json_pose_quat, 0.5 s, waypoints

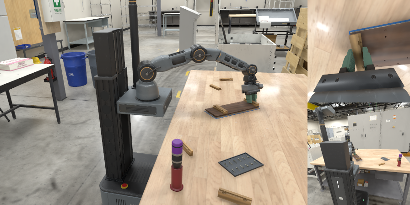R 684 141 36, 16 -21 -97, -80 -60 -1, 23. Base. Camera 449 -1355 616, -23 89 -38, 97 24 -3
{"arm": {"position": [0.684, 0.141, 0.036], "rotation": [0.057, 0.886, -0.445, 0.118], "gripper": 0.023}, "base": [0.000, 0.000, 0.000]}

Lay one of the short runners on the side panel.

{"arm": {"position": [0.684, 0.141, 0.032], "gripper": 0.000}}
